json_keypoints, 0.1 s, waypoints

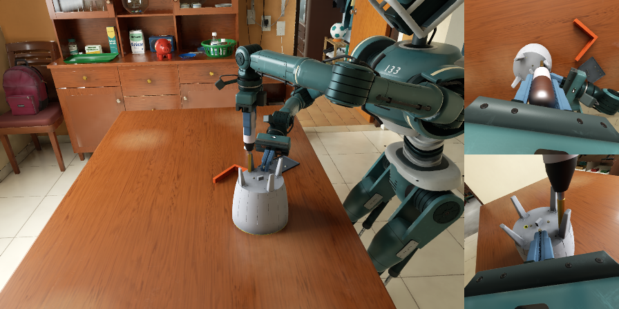R 474 71 155, 37 84 -40, 92 -40 0, 2. L 522 78 296, 0 0 -100, -38 -93 0, 36. Base. Camera 595 1004 716, -2 -88 -48, -100 3 -3
{"right": {"points": [430.0, -29.9, 203.5, 464.2, 75.1, 155.4, 484.0, 66.5, 155.4]}, "left": {"points": [522.3, 77.6, 415.5, 511.6, 51.9, 295.5, 532.7, 103.7, 295.5]}, "base": [0.0, 0.0, 0.000]}

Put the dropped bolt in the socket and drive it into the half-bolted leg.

{"right": {"points": [430.0, -29.6, 201.1, 464.6, 74.5, 151.5, 483.1, 66.5, 151.6]}, "left": {"points": [520.9, 81.5, 443.6, 516.4, 72.2, 323.6, 523.9, 91.2, 323.5]}, "base": [0.0, -0.1, 0.000]}
